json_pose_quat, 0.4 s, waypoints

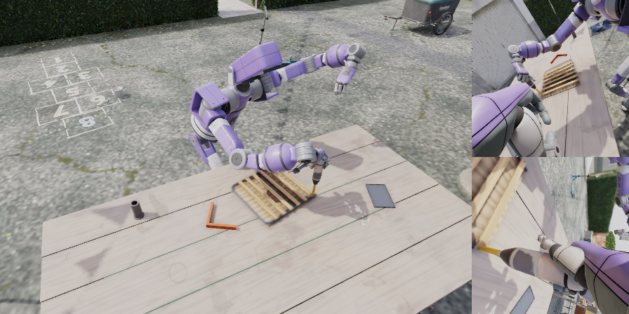R 662 -16 191, 63 43 -64, -67 72 -18, 0, tips 72 92 78, 21 33 80, 4 36 71, -12 43 47. L 431 389 314, 0 0 -100, -19 98 0, 5, tips 18 -33 106, 18 -61 108, 6 -44 75, -10 -40 66. Base. Camera 1062 -961 1063, -55 53 -64, 70 72 -1
{"right": {"position": [0.662, -0.016, 0.191], "rotation": [0.417, -0.369, 0.827, 0.076], "gripper": 0.000, "thumb": [0.072, 0.092, 0.078], "index": [0.021, 0.033, 0.080], "middle": [0.004, 0.036, 0.071], "ring": [-0.012, 0.043, 0.047]}, "left": {"position": [0.431, 0.389, 0.314], "rotation": [0.001, 0.094, -0.996, 0.001], "gripper": 0.005, "thumb": [0.018, -0.033, 0.106], "index": [0.018, -0.061, 0.108], "middle": [0.006, -0.044, 0.075], "ring": [-0.010, -0.040, 0.066]}, "base": [0.000, 0.000, 0.000]}

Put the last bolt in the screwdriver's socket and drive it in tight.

{"right": {"position": [0.661, -0.019, 0.193], "rotation": [0.418, -0.369, 0.826, 0.076], "thumb": [0.065, 0.095, 0.081], "index": [0.021, 0.032, 0.074], "middle": [0.005, 0.037, 0.064], "ring": [-0.013, 0.045, 0.046]}, "left": {"thumb": [0.018, -0.032, 0.106], "ring": [-0.010, -0.040, 0.065]}}
